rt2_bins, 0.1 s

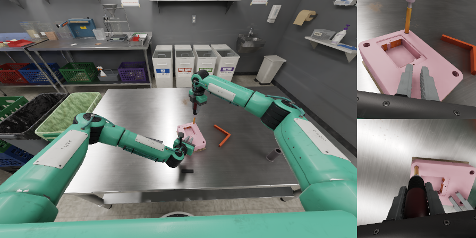R 714 -131 200, 0 1 -100, -86 -51 0, 30. L 572 -88 86, 79 -46 -41, -50 -87 0, 14. Base. Camera 138 -3 708, 70 -2 -72, -3 -100 0

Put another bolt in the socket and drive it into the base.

0 129 129 127 128 128 128 233 128 128 128 128 128 128 223 128 128 128
